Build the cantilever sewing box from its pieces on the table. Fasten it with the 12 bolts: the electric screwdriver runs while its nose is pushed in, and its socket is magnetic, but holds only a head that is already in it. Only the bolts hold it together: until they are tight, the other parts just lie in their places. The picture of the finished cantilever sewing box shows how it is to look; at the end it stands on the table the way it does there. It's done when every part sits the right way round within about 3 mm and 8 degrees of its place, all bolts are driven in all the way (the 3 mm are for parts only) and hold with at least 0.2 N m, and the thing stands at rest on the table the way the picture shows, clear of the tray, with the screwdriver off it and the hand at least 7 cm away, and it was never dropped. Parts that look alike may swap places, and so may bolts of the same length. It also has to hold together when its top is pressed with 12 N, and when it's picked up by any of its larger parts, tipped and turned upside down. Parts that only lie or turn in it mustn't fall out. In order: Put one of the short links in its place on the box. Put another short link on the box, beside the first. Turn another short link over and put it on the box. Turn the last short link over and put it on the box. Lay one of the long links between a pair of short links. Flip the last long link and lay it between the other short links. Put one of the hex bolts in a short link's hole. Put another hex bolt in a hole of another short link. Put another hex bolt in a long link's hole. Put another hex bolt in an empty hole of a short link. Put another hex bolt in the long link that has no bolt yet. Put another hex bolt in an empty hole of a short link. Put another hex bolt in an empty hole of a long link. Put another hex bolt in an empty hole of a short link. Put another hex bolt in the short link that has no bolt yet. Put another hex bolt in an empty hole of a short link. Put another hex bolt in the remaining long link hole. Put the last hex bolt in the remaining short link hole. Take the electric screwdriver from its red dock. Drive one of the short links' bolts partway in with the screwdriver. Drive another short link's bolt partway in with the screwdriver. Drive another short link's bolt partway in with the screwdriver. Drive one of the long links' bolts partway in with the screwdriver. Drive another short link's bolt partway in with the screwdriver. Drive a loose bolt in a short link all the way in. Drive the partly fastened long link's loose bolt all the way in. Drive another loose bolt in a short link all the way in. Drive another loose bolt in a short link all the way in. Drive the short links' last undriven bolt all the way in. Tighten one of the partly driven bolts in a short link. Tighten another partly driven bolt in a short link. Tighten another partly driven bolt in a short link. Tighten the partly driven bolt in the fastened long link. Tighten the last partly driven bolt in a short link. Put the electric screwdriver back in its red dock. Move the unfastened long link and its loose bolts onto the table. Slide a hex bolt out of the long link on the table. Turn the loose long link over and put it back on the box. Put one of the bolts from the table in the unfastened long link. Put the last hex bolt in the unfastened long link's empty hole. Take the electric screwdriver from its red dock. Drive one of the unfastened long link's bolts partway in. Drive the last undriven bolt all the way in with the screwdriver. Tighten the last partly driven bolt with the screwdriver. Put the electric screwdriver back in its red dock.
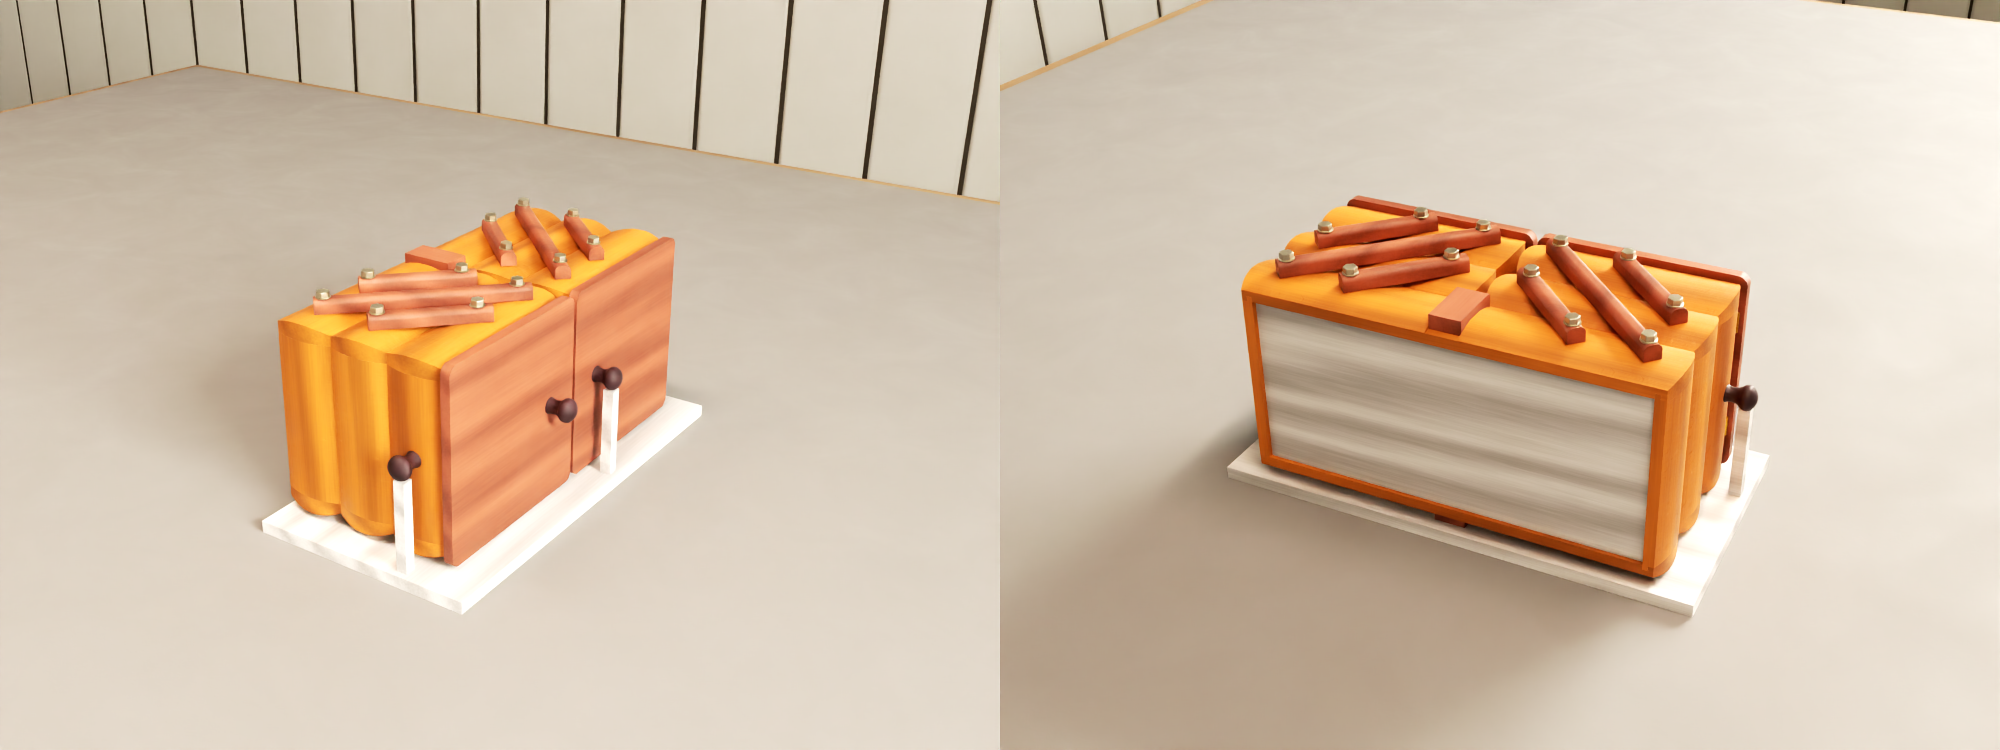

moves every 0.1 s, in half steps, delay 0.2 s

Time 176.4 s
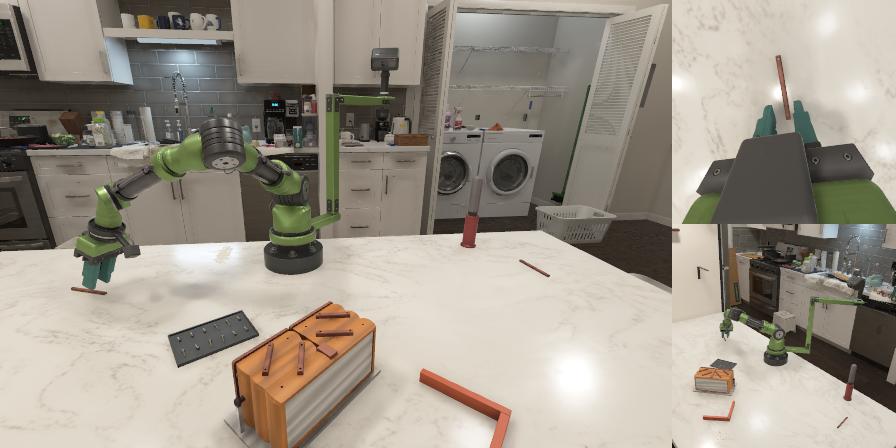C519 R357601423461592502522507597028e448518402

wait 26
R500502500500500500492
R500512502e499516492
R502520502e499526486
R502522502e500526488
R500518500e498524490
R500512500e500522490
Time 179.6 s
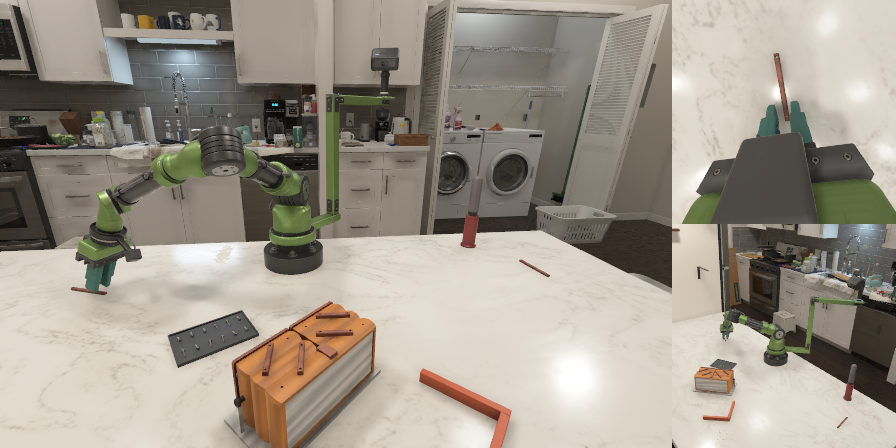C519 R357603423461592502522507597020e448521401

R500506500
hold
Re500506498
R500500500500502500480
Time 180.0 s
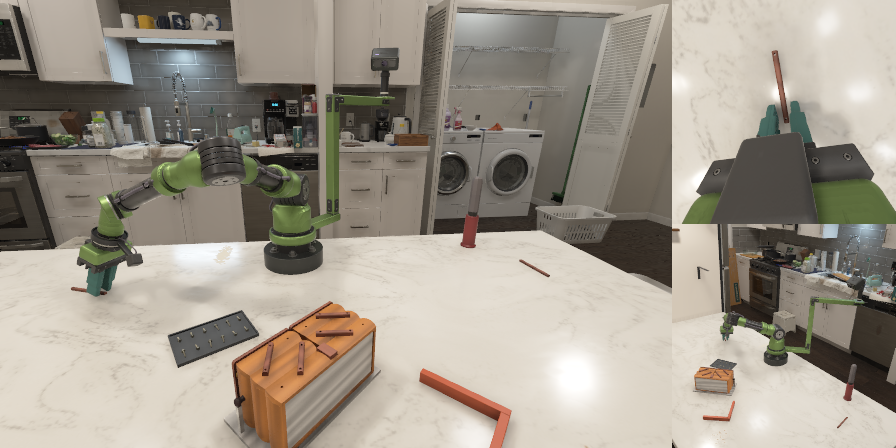C519 R357606423461592502522507597020e448525399

hold
R500500500500500500500
hold
hold
